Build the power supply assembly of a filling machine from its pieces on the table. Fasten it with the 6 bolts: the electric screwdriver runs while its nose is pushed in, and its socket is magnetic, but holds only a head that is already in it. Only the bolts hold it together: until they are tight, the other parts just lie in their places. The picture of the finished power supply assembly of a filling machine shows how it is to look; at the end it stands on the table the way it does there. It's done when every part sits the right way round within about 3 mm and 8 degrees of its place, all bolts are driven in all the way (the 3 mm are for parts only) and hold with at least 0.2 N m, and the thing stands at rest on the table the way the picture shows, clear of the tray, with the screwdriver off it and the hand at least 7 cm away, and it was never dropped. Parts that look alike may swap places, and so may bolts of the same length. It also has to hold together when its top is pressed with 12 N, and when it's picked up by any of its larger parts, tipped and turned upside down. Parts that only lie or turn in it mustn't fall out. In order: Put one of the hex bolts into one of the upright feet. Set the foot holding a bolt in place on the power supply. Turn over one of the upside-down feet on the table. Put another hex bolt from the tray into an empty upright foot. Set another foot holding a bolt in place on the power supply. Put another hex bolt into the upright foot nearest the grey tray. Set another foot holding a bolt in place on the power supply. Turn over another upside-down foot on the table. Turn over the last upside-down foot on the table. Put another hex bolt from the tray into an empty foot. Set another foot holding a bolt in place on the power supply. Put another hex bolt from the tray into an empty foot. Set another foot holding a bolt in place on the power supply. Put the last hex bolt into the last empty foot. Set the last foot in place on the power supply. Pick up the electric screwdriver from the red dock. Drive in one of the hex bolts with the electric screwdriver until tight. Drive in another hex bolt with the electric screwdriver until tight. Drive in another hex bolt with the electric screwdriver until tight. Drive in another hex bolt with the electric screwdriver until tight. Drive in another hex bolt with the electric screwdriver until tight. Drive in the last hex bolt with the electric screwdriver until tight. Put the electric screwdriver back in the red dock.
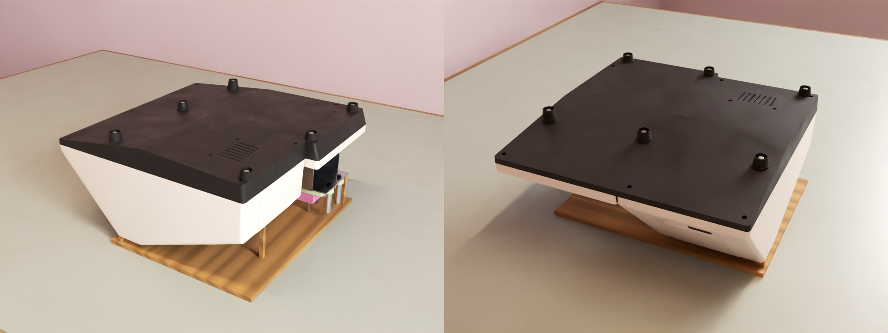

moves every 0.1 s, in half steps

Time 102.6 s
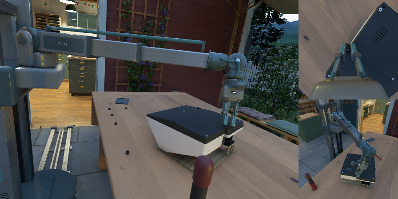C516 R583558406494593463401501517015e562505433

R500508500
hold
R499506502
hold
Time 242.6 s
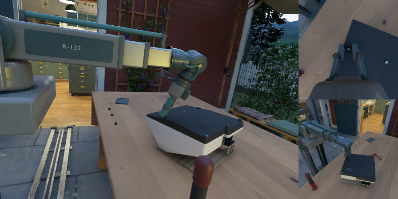C516 R523558420465592516541500591024e519505404

R509464496
R511462497
R511466497
R509476496
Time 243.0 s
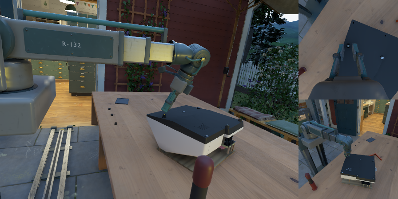C516 R525553419466593516541500591024e520501403

R506484497
hold
hold
R500498500
hold
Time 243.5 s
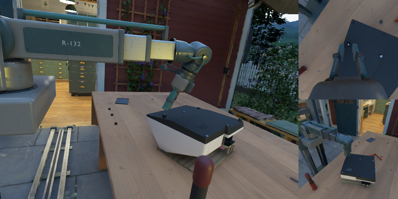C516 R525551419465592516541500591024e521499403

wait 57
R500498500500500500505
R500492500500496500500
R496486502500492500500
R491480511498484499500
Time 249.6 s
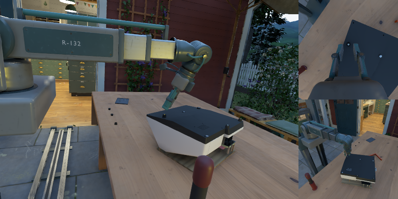C516 R525550419465592515540500592029e521498403

R481476521499478497500
R469476533499470497497
R459480543499464497500
R452490551499458497500
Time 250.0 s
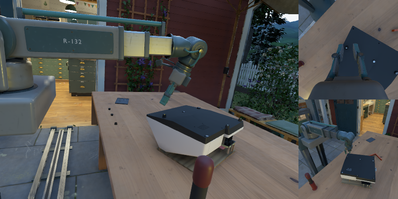C516 R522547422465593511529500596028e518495409

R448498558500454500500
R445502558500454500500
R445504558500454500500
R445506558500454500500
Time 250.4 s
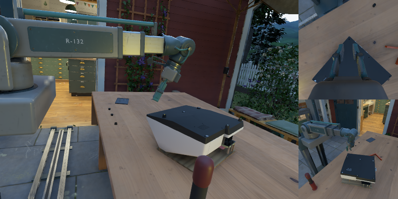C516 R514546431464593502505500600026e511494421

R446508557500452500500
R447512555501452503500
R448514553501452503500
R447516555501454503500
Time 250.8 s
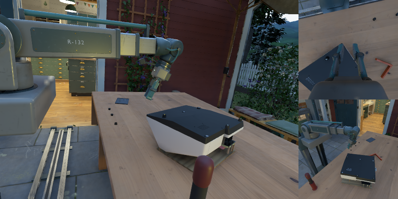C516 R504548441465593491476500597026e503496433

R447518555499454502500
R449520556499454502500
R449524556498452503500
R452524555498452503500
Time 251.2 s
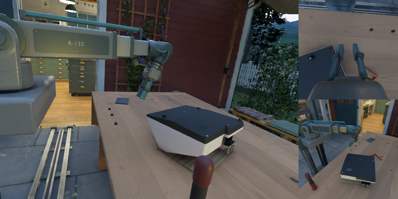C516 R496551450467593482452500588026e495499444

R450524554498452503500
R450522554498454503500
R449522556497454505500
R451522557497454505500
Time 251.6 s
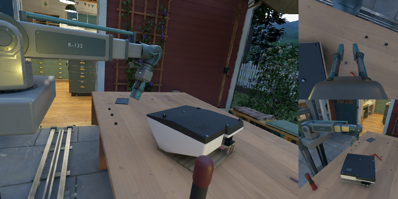C516 R488555458472592472431500572026e487502456

R452522558495454504500
R452522555495454504500
R452524555495454504500
R453526553495452504500
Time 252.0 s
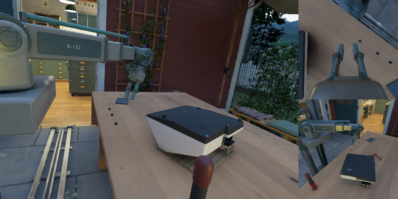C516 R481558467478590463415500552026e478506468

R453526553494452503500
R453526553494454503500
R453526553492454502500
R455528553492454502500
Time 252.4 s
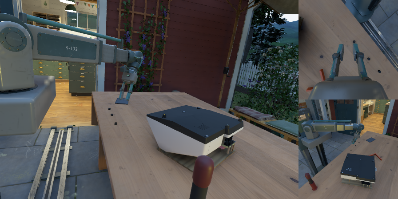C516 R473563475487588455404500529026e468510480

R455528553491454504500
R455528553490454501500
R454528552490454501500
R455530550490454501500
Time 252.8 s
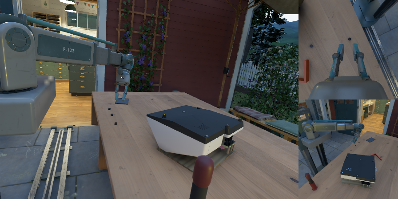C516 R466567484498586448400500503026e457515491

R456530551490454501500
R459530550489454498500
R457530549489454498500
R457530549490454497500
